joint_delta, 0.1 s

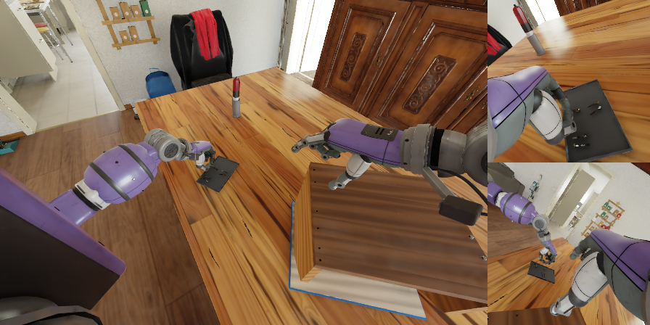R joints 112 47 -90 118 99 -29 -14, 438 38 279, 8 40 -91, 19 89 40, 57, tips 14 -2 124, 15 96 125, 6 43 74, -10 40 66. L joints 25 47 -2 99 45 -52 23, 500 367 38, 8 -20 -98, -98 -17 -5, 0, tips 18 -39 106, 19 -52 108, 6 -43 70, -10 -41 62. Torso joints 433. Base. Head 29 47. Camera 155 39 555, 59 33 -73, 49 -87 0

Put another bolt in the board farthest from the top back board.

R500500500500499500501499t500500500i500500500m500500500r500500500 L498500500502500502499500t500499499i500501500m500500500r500500500
